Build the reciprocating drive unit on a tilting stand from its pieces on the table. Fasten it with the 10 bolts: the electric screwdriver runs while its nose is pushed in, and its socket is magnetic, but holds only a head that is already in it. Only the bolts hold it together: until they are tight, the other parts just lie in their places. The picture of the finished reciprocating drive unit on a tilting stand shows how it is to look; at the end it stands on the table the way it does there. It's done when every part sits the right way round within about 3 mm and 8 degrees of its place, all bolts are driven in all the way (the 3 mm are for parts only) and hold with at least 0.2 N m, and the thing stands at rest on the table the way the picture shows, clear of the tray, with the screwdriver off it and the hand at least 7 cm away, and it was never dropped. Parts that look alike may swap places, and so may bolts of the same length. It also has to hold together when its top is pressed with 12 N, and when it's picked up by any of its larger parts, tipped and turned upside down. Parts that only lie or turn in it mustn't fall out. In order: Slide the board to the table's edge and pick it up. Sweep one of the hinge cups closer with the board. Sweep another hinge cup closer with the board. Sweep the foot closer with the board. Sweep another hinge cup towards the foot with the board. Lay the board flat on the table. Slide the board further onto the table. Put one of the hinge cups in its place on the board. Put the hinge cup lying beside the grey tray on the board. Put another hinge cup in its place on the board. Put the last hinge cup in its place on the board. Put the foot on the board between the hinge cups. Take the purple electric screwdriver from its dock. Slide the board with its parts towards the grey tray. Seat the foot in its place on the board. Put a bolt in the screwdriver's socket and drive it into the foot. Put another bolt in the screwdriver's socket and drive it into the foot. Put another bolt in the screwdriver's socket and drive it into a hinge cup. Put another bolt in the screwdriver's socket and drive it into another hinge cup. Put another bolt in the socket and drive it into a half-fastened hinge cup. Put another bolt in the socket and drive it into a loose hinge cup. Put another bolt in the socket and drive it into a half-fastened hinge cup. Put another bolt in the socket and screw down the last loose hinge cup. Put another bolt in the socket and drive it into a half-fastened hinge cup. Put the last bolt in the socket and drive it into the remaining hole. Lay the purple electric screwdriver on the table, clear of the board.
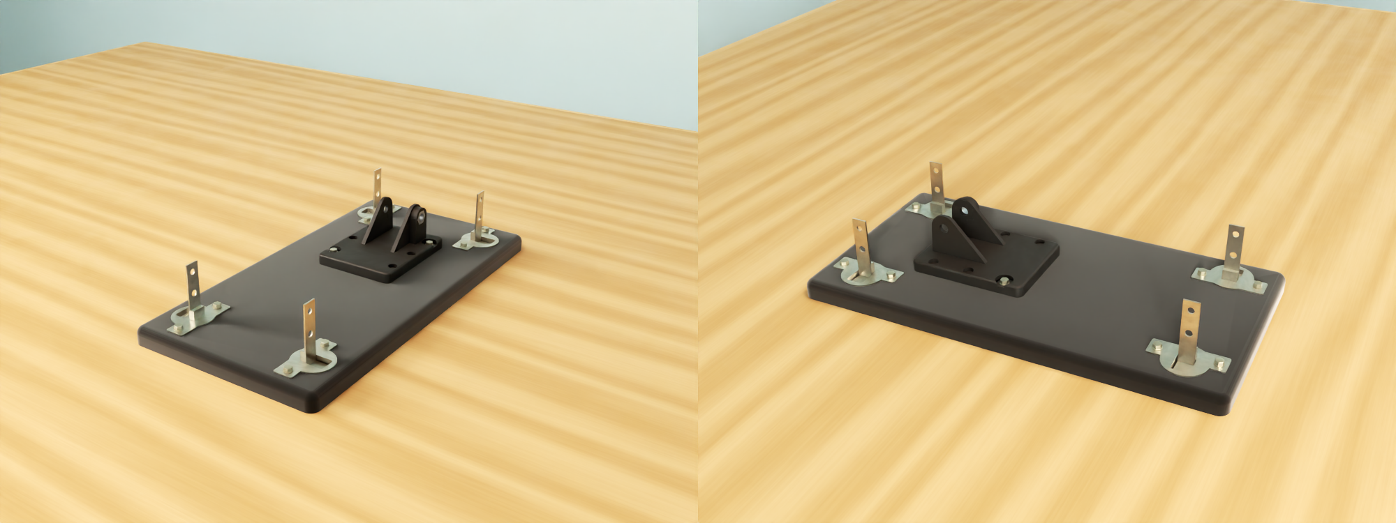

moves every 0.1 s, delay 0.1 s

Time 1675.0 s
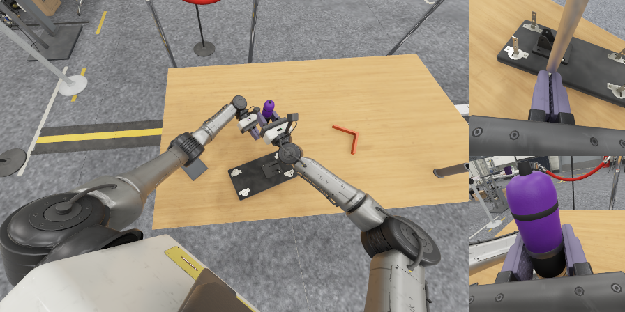C569 R528622342457498590590500543036e595606235 L529666337555534424419499441002e457632309 E534568

hold
hold
hold
hold
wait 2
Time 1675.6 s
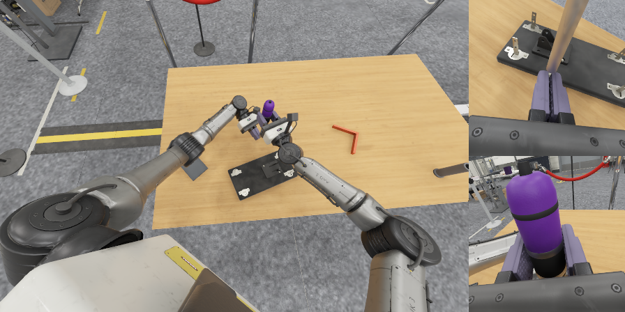C569 R527622341457498590590499543036e595606236 L529665337555534424419499441002e457632309 E534568

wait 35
R501500500500502500500
R502500501500509500500
R503500502500515500500
R504500502500519500500
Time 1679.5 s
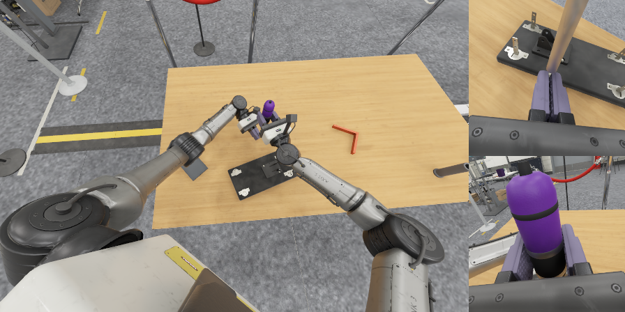C569 R528622342468497595595500532036e595603238 L529665337555534423419499442002e457632309 E534568

R504501501500520500500
R504501501500519500500
R504501501500519500500
R504500501500519500500
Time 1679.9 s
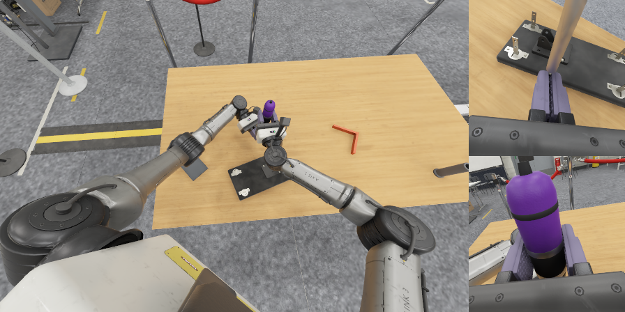C569 R530622342496498600600500504036e590604242 L529665337555534423419499442002e457632309 E534568

R503499501500519499500
R504500500500519500500
R504500500500520500500
R504500500500520500500
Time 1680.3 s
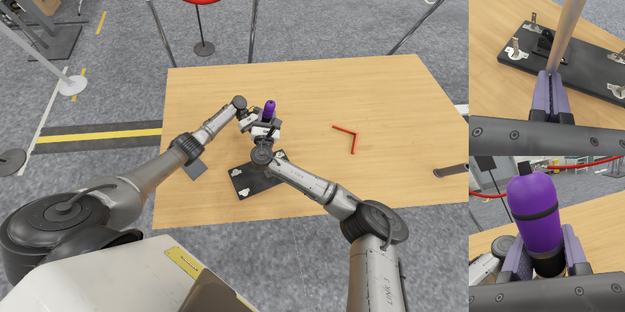C569 R531622342522498598598500478036e585608245 L529665337555534423419499442001e457632309 E534568

R503500499500519499500
R504500498501519500500
R504500499500519500500
R502500499500519499500
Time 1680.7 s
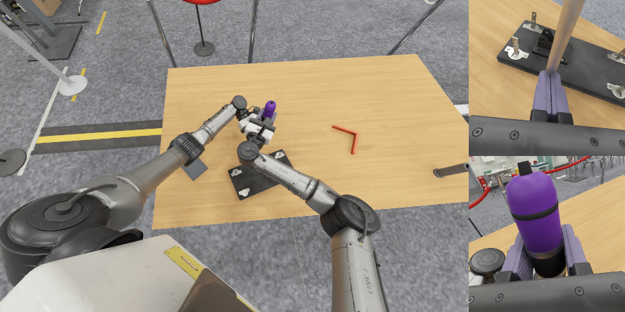C569 R533623342549498587587500451036e575613249 L529666338555534424419499441000e457632309 E534568

R501499498501516499500
R500499500501504501500
R501499500500500500500 L501500500
hold
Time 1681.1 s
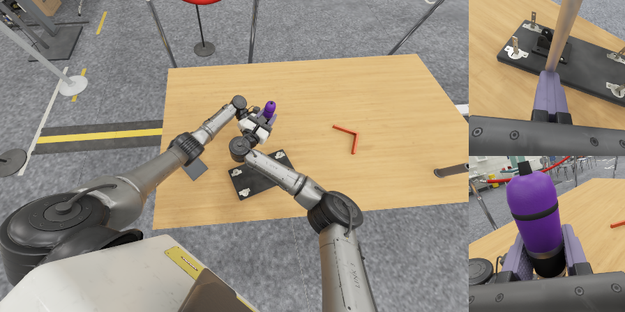C569 R534623341562498578578499438036e567615251 L529665338555534423419499441000e457632309 E534568

R499499500
hold
hold
hold
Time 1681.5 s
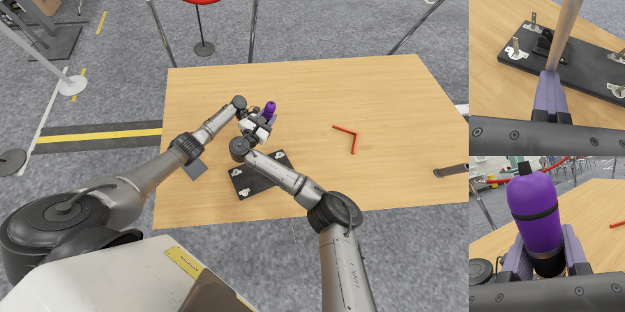C569 R534623341563498578578499437036e567615252 L529665338555534423419499441000e457632309 E534568

hold
hold
hold
hold
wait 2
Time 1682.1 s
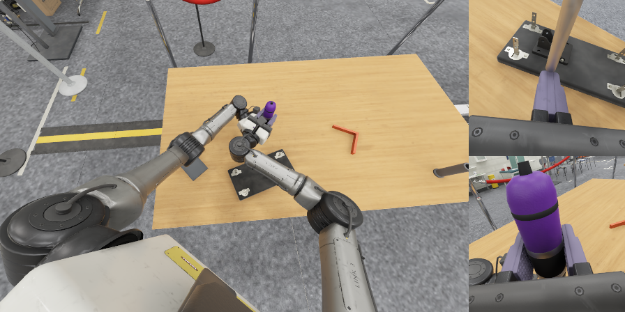C569 R534623341563498578578499437036e567615252 L529665338555534423419499441000e457632309 E534568

hold
hold
hold
hold
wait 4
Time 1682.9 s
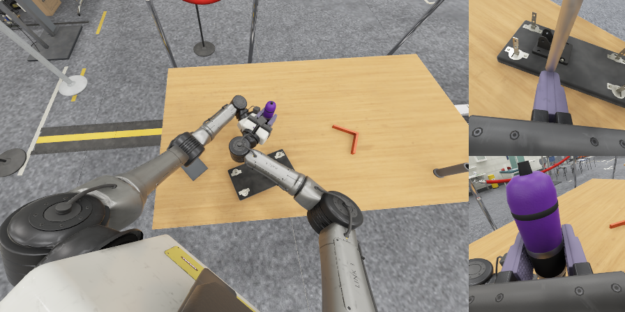C569 R534623341563498578578499437036e567615252 L529665338555534423419499441000e457632309 E534568

hold
hold
hold
hold
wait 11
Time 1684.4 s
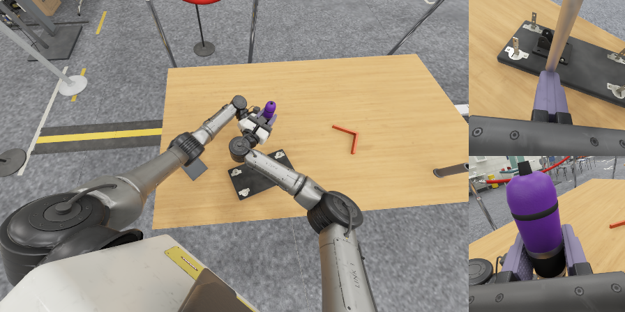C569 R534623341563498578578499437036e567615252 L529665338555534423419499441000e457632309 E534568

hold
hold
hold
hold
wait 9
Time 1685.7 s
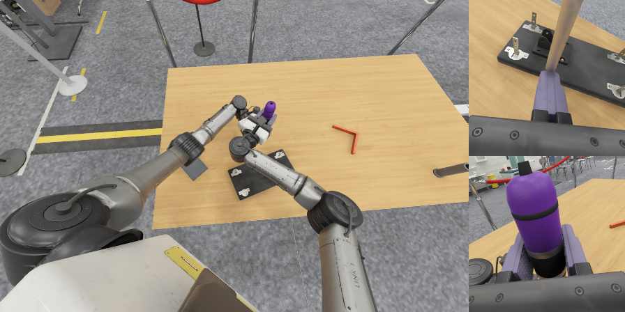C569 R534623341563498578578499437036e567615252 L529665338555534423419499441000e457632309 E534568

hold
hold
hold
hold
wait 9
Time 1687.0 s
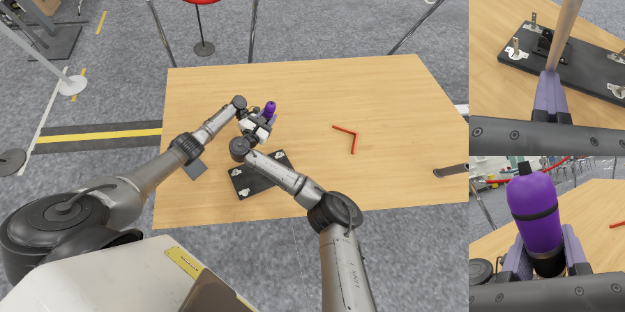C569 R534623341563498578578499437036e567615252 L529665338555534423419499441000e457632309 E534568

hold
hold
hold
hold
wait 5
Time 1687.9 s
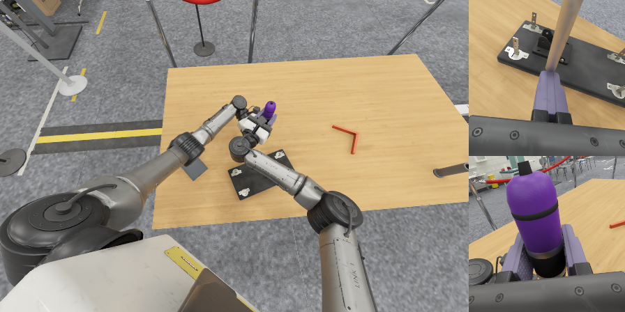C569 R534623341563498578578499437036e567615252 L529665338555534423419499441000e457632309 E534568

hold
hold
hold
hold
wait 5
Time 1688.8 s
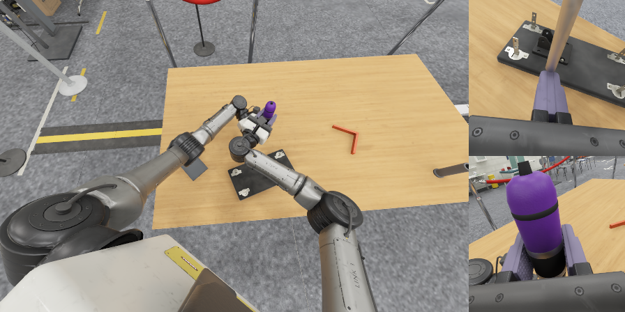C569 R534623341563498578578499437036e567615252 L529665338555534423419499441000e457632309 E534568

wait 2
L500500500500500500514
R500497501 L499500501500500500511
R500493500 L498500502
R500491500 L498500503
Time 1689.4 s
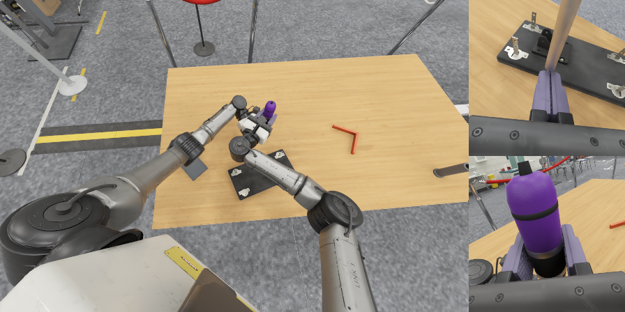C569 R534622341563498578578499437036e567614252 L529665338555534423419499441009e457632309 E534568

R501491500 L498501504
R501494500
hold
R500499501
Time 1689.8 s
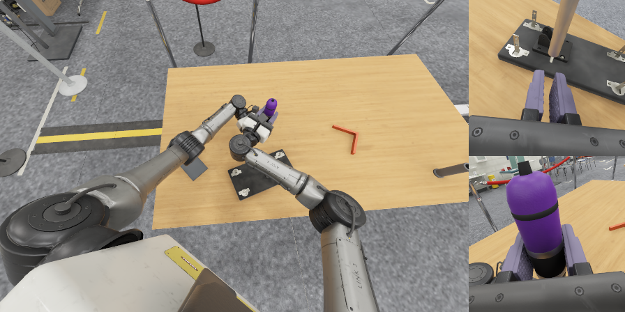C569 R534620341563498578578499437036e568613252 L528666339555534423419499441011e457631310 E534568

hold
hold
R500499500
hold
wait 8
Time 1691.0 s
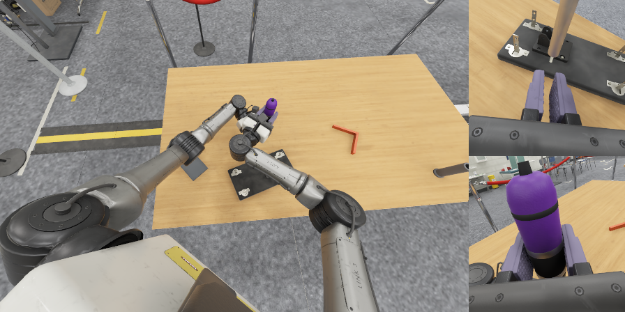C569 R534619341563498578578499437036e568613252 L528666339555534423419499441011e457631310 E534568

hold
hold
hold
hold
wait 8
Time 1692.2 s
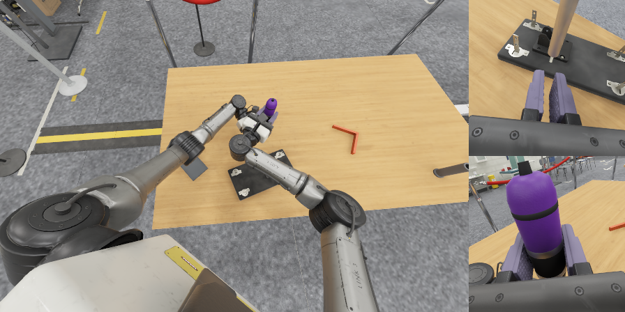C569 R534619341563498578578499437036e568613252 L528666339555534423419499441011e457631310 E534568

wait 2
R500498500 L498500502
R500496501 L496500505
R500493501 L493498511
R500490501 L490496516
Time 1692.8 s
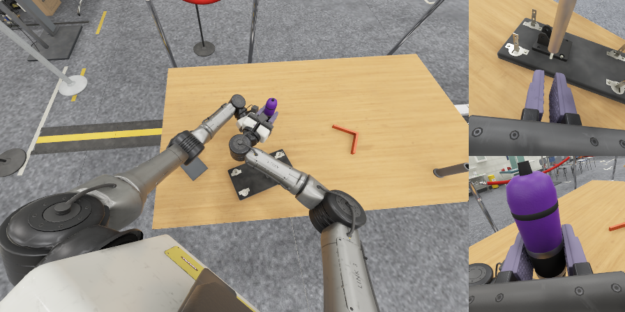C569 R534619341563498578578499437036e568613252 L527666340555534423419499441011e457630311 E534568

R501489501 L489491517
R500489500 L490488516
R500491500 L492488512
R500494500 L495490507
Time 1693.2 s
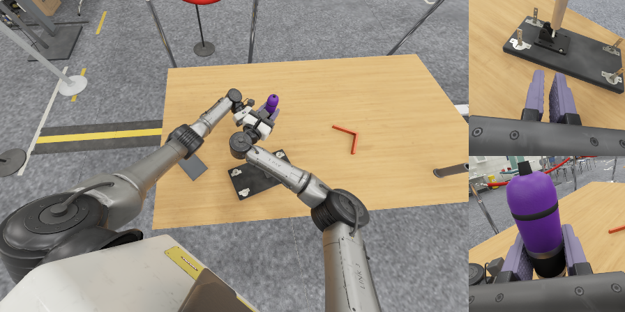C569 R534614341563498578578499437036e569611253 L523662347555534424419499441011e457626315 E534568

R500497500 L498494503
R500498500
hold
hold
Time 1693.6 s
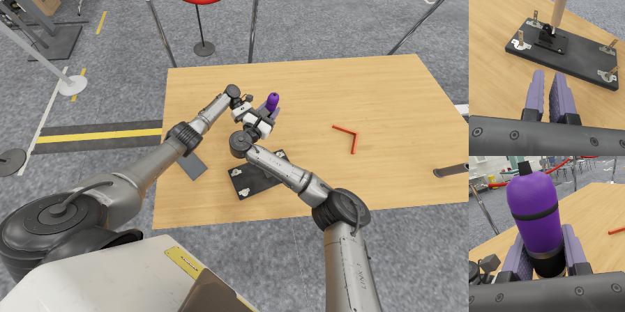C569 R534613341563498578578499437036e569611253 L522660348555534423419499441011e456625316 E534568

hold
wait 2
B500500494
B500500481
B500500463
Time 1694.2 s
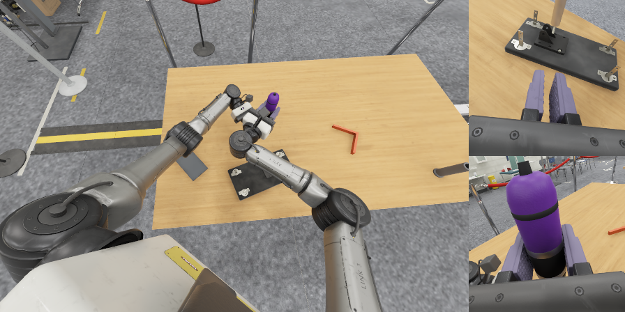C569 R534613341563498578578499437036e569611253 L522660348554534423419499442011e457625316 E534568

B500500448
B500500440
B500500439
B500500445
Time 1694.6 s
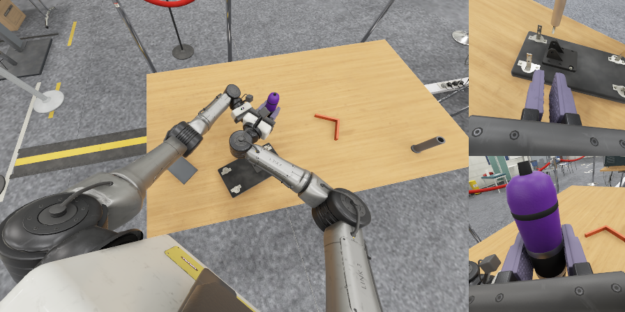C569 R540612335566498575575499434036e572610244 L528659343551534421416499445011e464624314 E534568

B500500458
B500500476
hold
hold
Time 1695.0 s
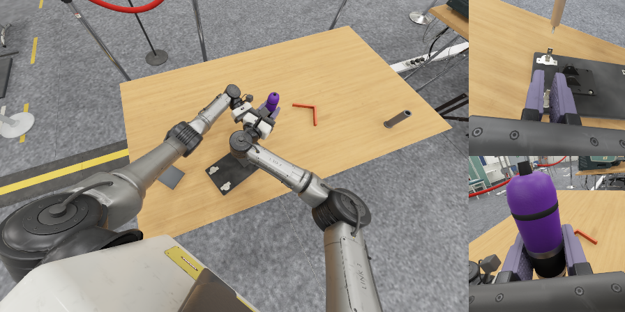C569 R533613339563498578578498437036e567610251 L521660346554534423418499442011e455625314 E534568

L499499501
hold
hold
hold
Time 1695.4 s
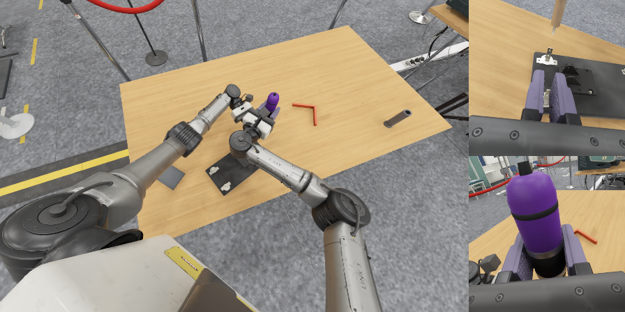C568 R531612342562498579579499438036e567610255 L519659350556534424419499441011e454624316 E534568

hold
hold
hold
hold
E498500
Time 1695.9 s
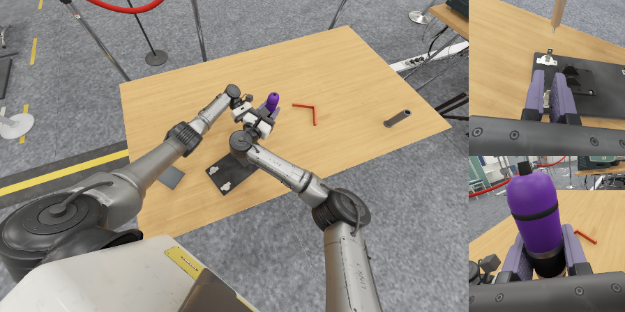C569 R532613339563498578578499437036e567610251 L520659346555534423419499442011e455625314 E534568

E490498
E480497
E477496
hold
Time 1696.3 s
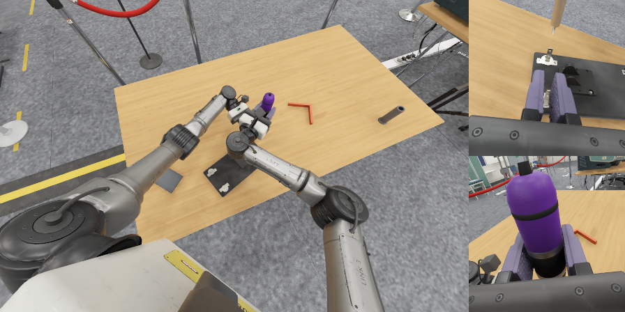C568 R529613340560498580580499440036e567611253 L516659347557534425421499439011e452625312 E531568

hold
hold
hold
hold
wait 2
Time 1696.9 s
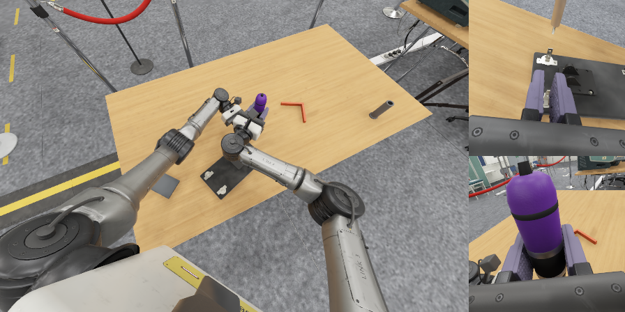C567 R520611340554498584584499446036e564609256 L507658346563534430426499433011e446624306 E529568

hold
hold
hold
hold
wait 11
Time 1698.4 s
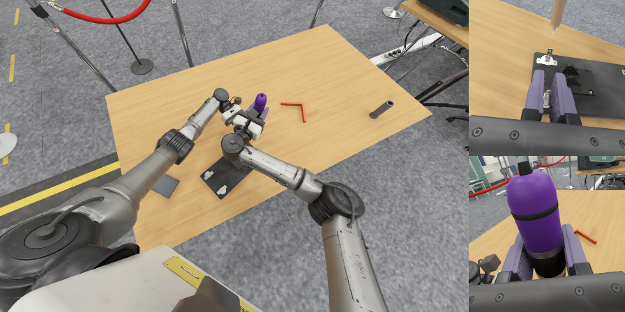C567 R520611340554498584584499446036e564609256 L507658346563534430426499433011e446624306 E529568

hold
hold
hold
hold
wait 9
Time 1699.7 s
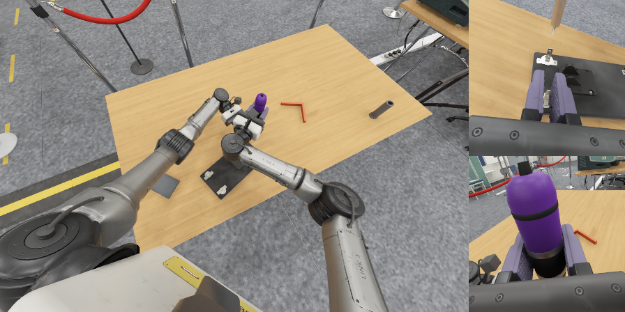C567 R520611340554498584584499446036e564609256 L507658346563534430426499433011e446624306 E529568

hold
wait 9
R501502499500499500500
R503505497500497500500
R508511492501494500500
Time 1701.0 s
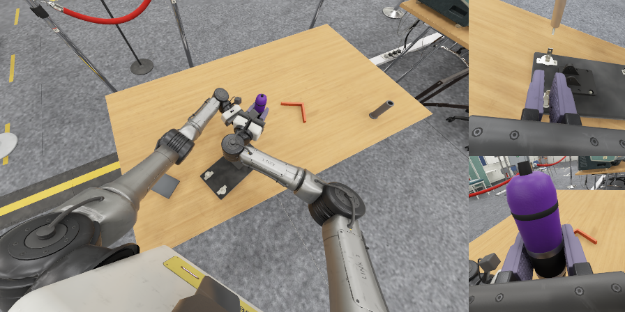C567 R521613339552498585585499448036e566610255 L507658346563534430426499433011e446624306 E529568

R514518488501490500500
R516525484501487499500
R518528482501486500500
R515528485501488500500
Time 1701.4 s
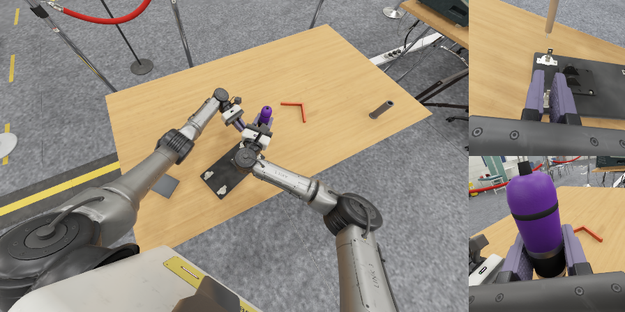C567 R526621334539496592592499461036e575612249 L507658346563534430426499433011e446624306 E529568

R511527489501491500500
R506526494500495500500
R503524497500498500500
R500522499500499500500e496506498
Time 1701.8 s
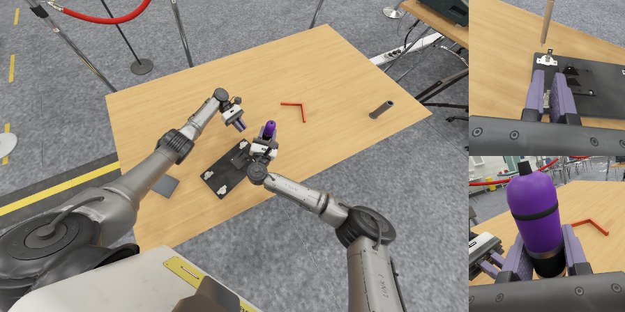C567 R530634329528495596596500472036e584617240 L507658346563534430426499433011e446624306 E529568

R499519500
R500514501
R500509501
R501505501
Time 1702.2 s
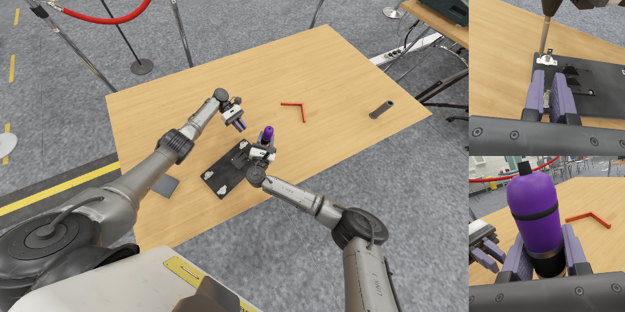C567 R530641329527495596596499472036e582619240 L507658346563534430426499433011e446624306 E529568

hold
hold
R500499500
hold
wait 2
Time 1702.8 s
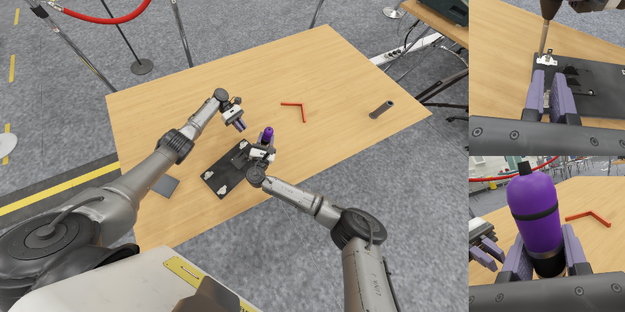C567 R530642329528496596596499472036e582619240 L507658346563534430426499433011e446624306 E529568

L501500500500499501500
L503502499502498504500
L505505497504495509500
L509508494507491515500
L513510492510487520500
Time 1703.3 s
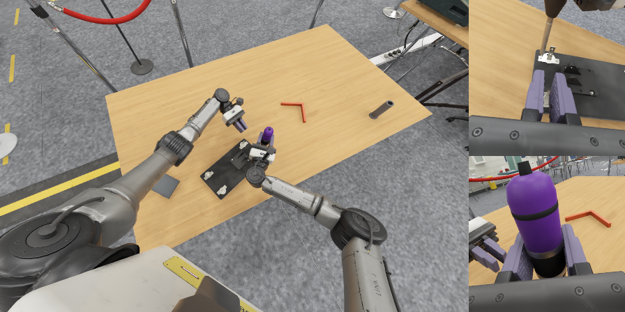C567 R530642329527496596596499472036e582619240 L509659345563540433428496430011e444626304 E529568

L516512491512483524500
L517513491513480526500
L516513491515478526500
L516513492515477524500
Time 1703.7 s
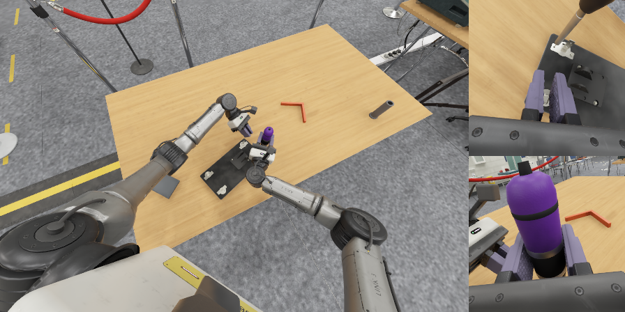C567 R530642329527496596596499472036e582619240 L515664341556571457450487414011e437633298 E529568

L514515492514478520500
L512516494512481516500
L508520495509487511500
L504523498506492507500
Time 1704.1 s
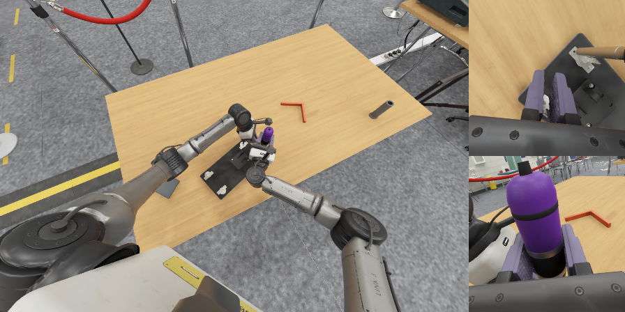C567 R530642329528496596596499472036e582619240 L522671337538592492485497401011e439638293 E529568

L501523499
L500520501
L499515501
L500510500500500500500
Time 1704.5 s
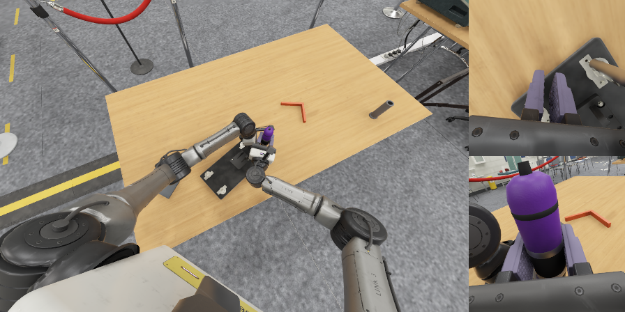C567 R530642329528496596596499472036e582619240 L523680337534594497490500400011e440639291 E529568

L501507500
L501504500
L501504500
L501505500
